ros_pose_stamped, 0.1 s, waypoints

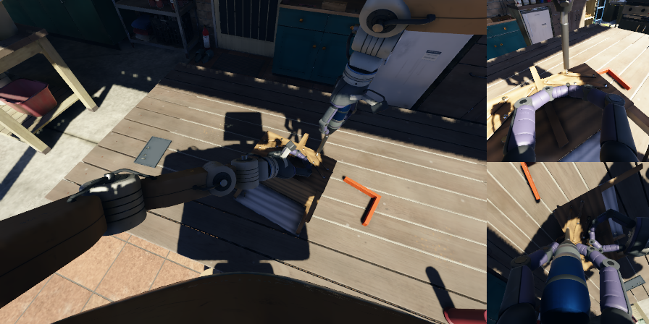R 487 -243 281, 0 0 -100, -50 87 0, 22, tips 0 -21 145, 0 18 146. L 459 -193 176, 46 -80 -38, -87 -50 0, 0, tips 0 7 130, 0 -6 131. Base. Head 0 55. Camera 91 -2 685, 57 0 -82, 0 -100 0
right_pose: {position: {x: 0.4866, y: -0.2434, z: 0.2814}, orientation: {x: 0.258, y: -0.966, z: 0.000, w: 0.000}}
right_gripper: {position: 0.0223}
right_thumb: {thumb_x: 0.0000, thumb_y: -0.0207, thumb_z: 0.1451}
right_index: {index_x: 0.0000, index_y: 0.0182, index_z: 0.1457}
left_pose: {position: {x: 0.4588, y: -0.1933, z: 0.1755}, orientation: {x: 0.719, y: -0.416, z: 0.482, w: 0.278}}
left_gripper: {position: 0.0000}
left_thumb: {thumb_x: 0.0000, thumb_y: 0.0070, thumb_z: 0.1299}
left_index: {index_x: 0.0000, index_y: -0.0059, index_z: 0.1306}
base: {forward: 0.0000, left: 0.0000, turn_left: 0.000}
head: {pan: 0.000, tilt: 0.959}

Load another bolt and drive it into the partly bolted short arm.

right_pose: {position: {x: 0.4866, y: -0.2444, z: 0.2776}, orientation: {x: 0.261, y: -0.965, z: -0.002, w: -0.003}}
right_gripper: {position: 0.0075}
right_thumb: {thumb_x: 0.0000, thumb_y: 0.0012, thumb_z: 0.1352}
right_index: {index_x: 0.0000, index_y: -0.0106, index_z: 0.1315}
left_pose: {position: {x: 0.4586, y: -0.1933, z: 0.1752}, orientation: {x: 0.719, y: -0.417, z: 0.483, w: 0.276}}
left_thumb: {thumb_x: 0.0000, thumb_y: 0.0042, thumb_z: 0.1282}
left_index: {index_x: 0.0000, index_y: -0.0013, index_z: 0.1279}
base: {forward: 0.0004, left: -0.0005, turn_left: 0.001}
head: {pan: -0.006, tilt: 0.949}
